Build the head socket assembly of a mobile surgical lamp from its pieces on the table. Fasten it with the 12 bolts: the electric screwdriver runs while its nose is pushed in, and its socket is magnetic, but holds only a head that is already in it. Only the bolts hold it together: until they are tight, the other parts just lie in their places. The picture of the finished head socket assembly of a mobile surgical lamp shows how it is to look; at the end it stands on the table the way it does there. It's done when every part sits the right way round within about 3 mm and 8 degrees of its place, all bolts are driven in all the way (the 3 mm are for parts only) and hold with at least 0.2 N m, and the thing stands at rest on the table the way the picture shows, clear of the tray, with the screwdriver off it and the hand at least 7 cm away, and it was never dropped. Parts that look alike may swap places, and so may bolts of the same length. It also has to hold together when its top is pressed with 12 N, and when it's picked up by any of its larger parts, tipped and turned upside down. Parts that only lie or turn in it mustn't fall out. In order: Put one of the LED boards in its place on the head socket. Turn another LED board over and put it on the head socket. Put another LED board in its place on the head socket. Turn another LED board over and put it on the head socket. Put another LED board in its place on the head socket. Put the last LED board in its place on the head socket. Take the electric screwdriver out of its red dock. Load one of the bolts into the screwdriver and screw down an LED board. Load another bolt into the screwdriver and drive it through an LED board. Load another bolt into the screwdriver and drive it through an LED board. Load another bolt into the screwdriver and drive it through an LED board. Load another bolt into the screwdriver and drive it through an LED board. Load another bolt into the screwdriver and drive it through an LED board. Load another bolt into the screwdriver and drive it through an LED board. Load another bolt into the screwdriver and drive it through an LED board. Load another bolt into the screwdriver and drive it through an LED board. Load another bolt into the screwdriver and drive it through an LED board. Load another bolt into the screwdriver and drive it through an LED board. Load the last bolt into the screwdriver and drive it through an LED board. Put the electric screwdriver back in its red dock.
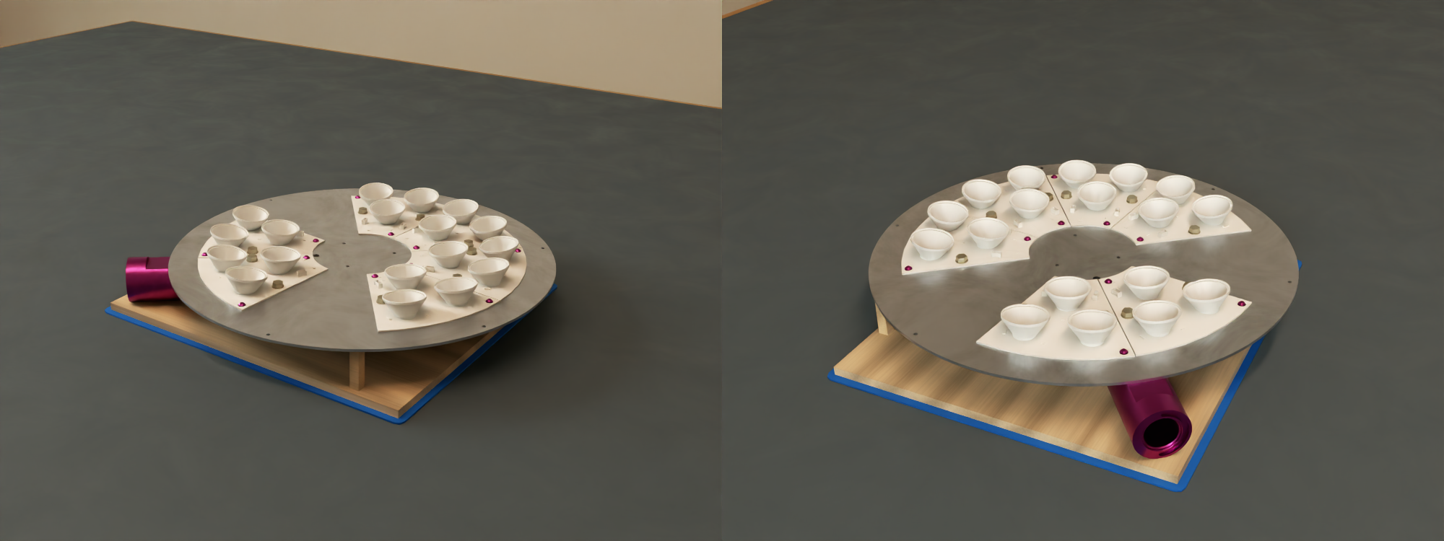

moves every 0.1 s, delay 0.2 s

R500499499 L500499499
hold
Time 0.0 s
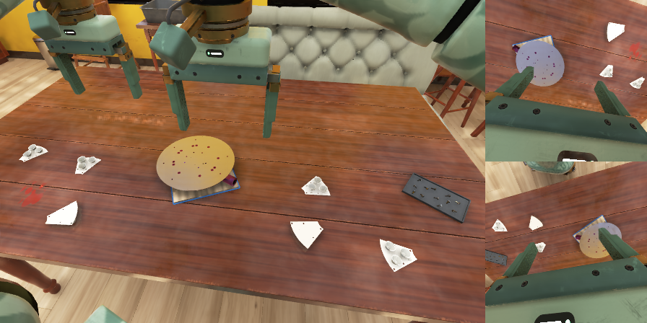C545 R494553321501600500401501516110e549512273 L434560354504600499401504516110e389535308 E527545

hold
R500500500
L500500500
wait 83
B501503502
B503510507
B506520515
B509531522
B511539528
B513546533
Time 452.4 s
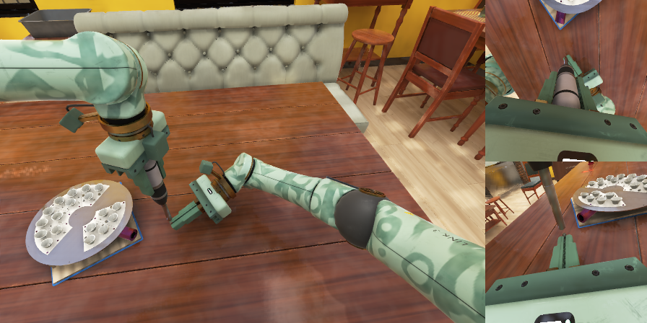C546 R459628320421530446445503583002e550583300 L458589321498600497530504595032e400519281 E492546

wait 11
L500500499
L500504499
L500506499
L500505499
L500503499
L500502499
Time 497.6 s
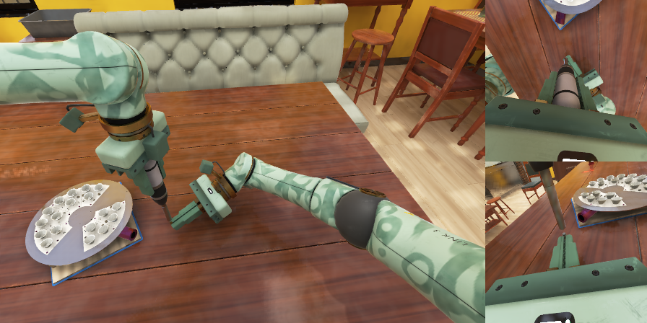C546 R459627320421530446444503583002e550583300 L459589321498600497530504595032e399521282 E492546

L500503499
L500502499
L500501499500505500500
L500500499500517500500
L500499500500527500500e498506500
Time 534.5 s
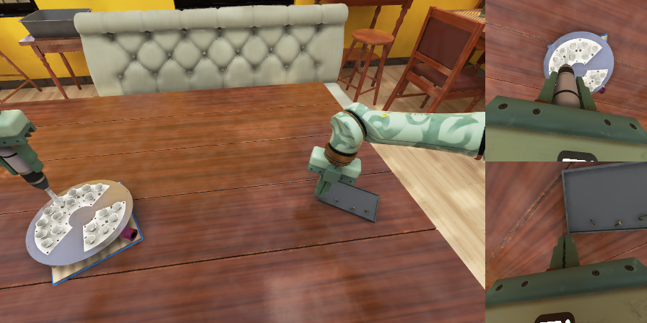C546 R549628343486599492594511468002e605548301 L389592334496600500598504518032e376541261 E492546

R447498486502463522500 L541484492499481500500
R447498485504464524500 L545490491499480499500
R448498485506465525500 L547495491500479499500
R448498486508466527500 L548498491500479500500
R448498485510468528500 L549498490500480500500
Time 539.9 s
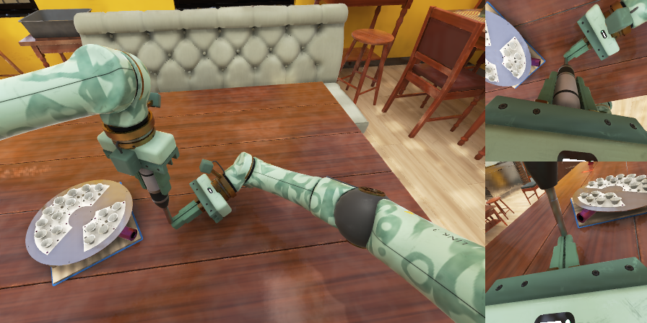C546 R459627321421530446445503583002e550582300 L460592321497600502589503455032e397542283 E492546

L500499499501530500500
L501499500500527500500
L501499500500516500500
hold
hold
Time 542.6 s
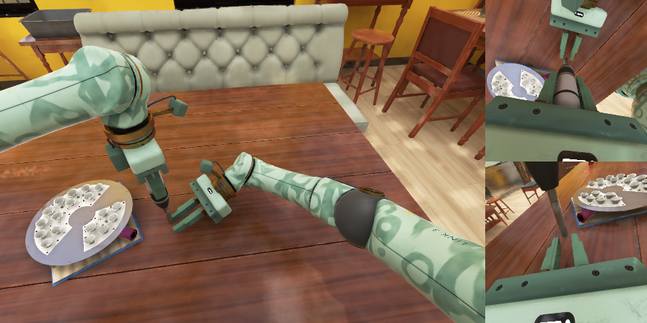C546 R459627320421530446444503583020e549582300 L460592320499600503554503416032e398547283 E492546

hold
R501499500 L500497499
R504498502 L498495499500499500500
R509496504502499500500 L492493501500496500500
R516493506506498499500 L482491503500492500500
R525492508510496497500 L470491504501487500500
R537493510515494495500 L459494505500482500500
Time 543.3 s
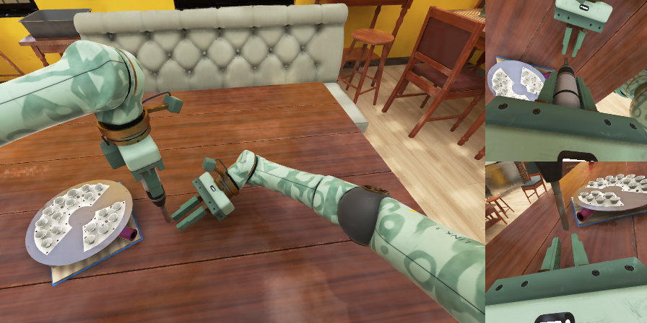C546 R462626322422531446444501583020e551582301 L458590321499600503557503418032e397546282 E492546

R546496511520492494536 L451497506500478500500
R552501511522490493500 L448499507500477501500
R556503511524488492500 L446499507500476501500
R558503512525488491500 L444499507500476500500
R558503512524488491500 L444499506500476500500
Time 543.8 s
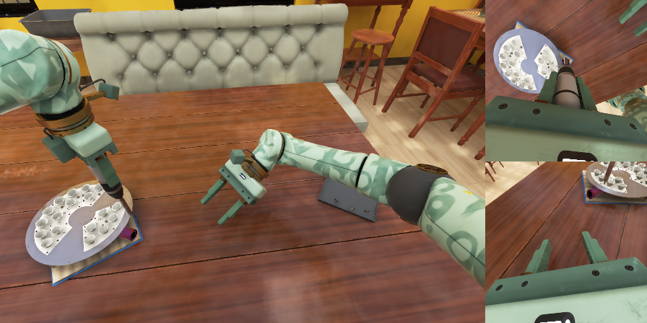C546 R485624329433556452432481571056e570574305 L433589324498600503583503444032e385543272 E492546

R558504513523487491500 L445499507500476501500
R559504514522486490500 L445499508500476501500
R558503513521484488500 L446499507501476501500
R558502513519483487500 L451500506501478501500
R558501514517482486500 L460502505500483501500
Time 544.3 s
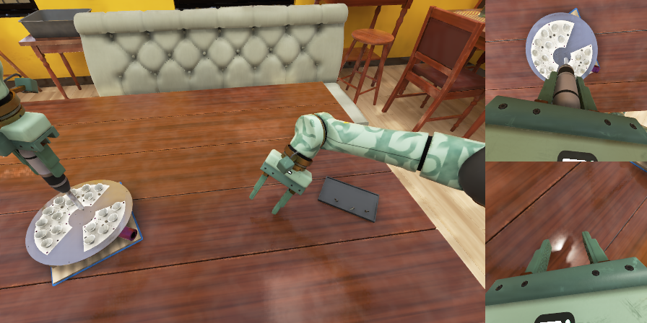C546 R516626337454584470414468541056e592562304 L402589329497600501599503487032e376542261 E492546

R559501514517482485500 L471503503500488501500
R559501514517481485500 L484503502500493500500
R557502513516482485500 L494502501500496500500
R552503512514484487500
R542506510511487489500
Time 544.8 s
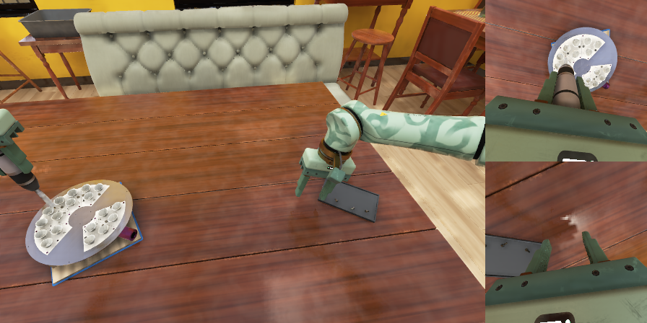C546 R547626345485598491401485501056e605551300 L386591331497600500599503512032e375543258 E492546

R529509507508491492500
R517510504505494495500 L500498499
R508509502
R503507500
hold
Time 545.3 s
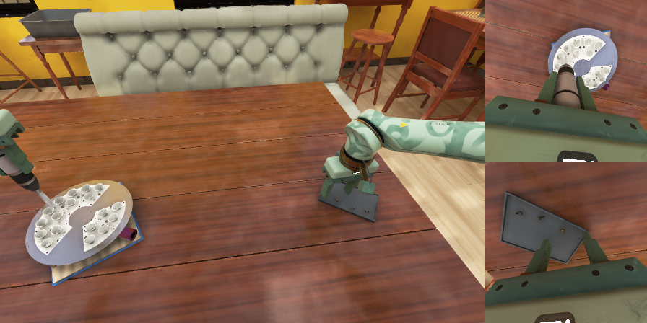C546 R563631349500600505402501482056e611548296 L386592331497600500599503513032e375543259 E492546

hold
hold
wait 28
R500499500500500500460
R500500500500502500460 L500501500
R500500500501504500460 L501505500
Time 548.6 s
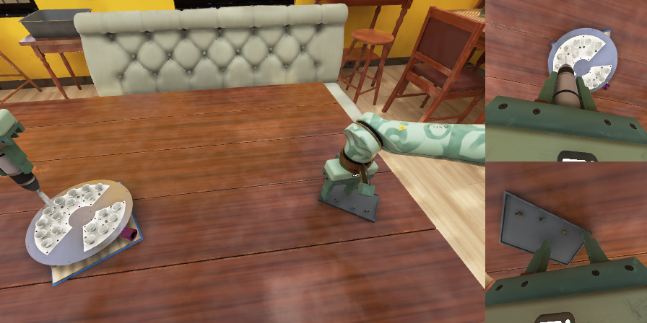C546 R563631349500600505402501482051e611549296 L386592331497600500599503513032e375543259 E492546

R501501499501506500488 L501506500
R502501499500509500500 L500505499
R502502500500510500500 L499503499
R501503500500509500500 L499502499
R501504500500507500500 L501500499
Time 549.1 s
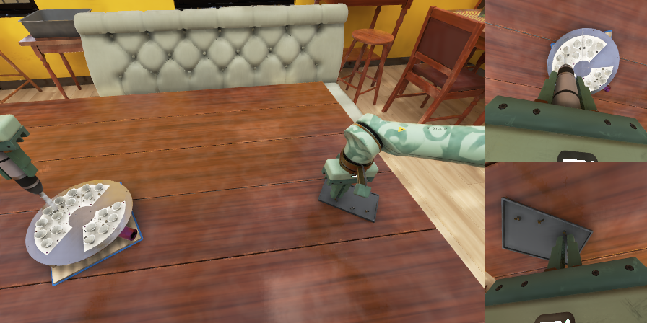C546 R564632349501600505400501493006e611549296 L386595331497600500599503513032e375544259 E492546

R501504499
R500504499 L500498500
L499499500
R500501500 L499499499
L500499498
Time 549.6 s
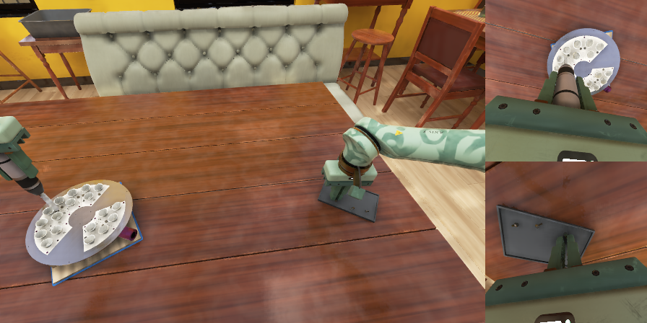C546 R564635349501600505400501501006e610551296 L385595332497600500599503513032e375545259 E492546

L501498498
L502498498
L502499500
L501499501
L500499501
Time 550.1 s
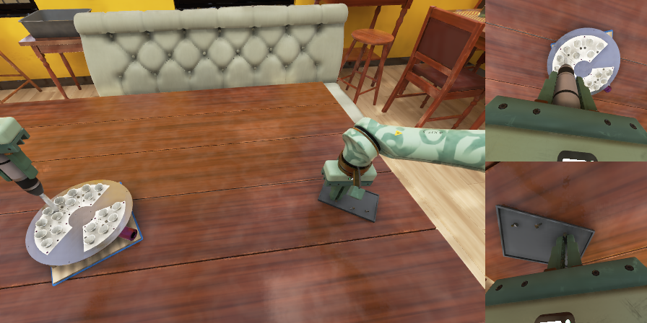C546 R564635349501600505400501501006e610551296 L386595331496600501599504513032e375545258 E492546

L499499499
hold
hold
hold
hold
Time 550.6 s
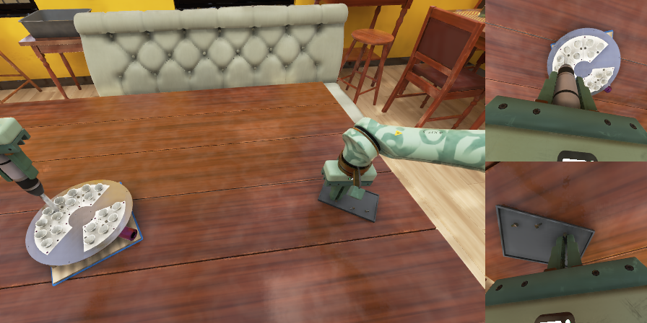C546 R564635349501600505400501501006e610551296 L385596331497600500599503513032e375545258 E492546

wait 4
R501501499500500500503
R501501499500500500503
R500501499
hold
hold
L501500500
R500501499500500500491 L501501500
L500502500
L500502500
